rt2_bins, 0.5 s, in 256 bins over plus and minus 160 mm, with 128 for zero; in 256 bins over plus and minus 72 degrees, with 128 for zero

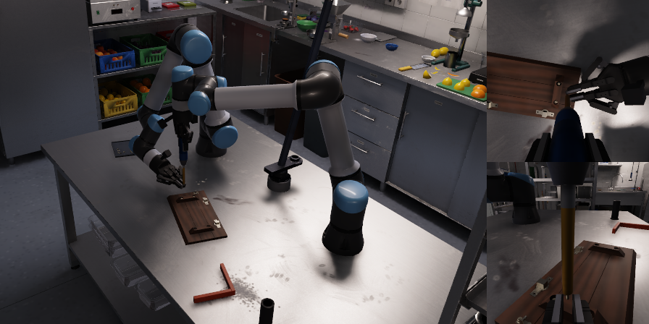R 395 -163 827, -17 95 -25, 99 17 0, 9. L 392 -139 1018, -1 -1 -100, -14 -99 1, 32. Camera 1267 1269 1892, -56 -67 -50, -79 62 5

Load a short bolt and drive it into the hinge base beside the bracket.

0 129 120 129 127 128 128 225 122 133 125 128 128 128 188
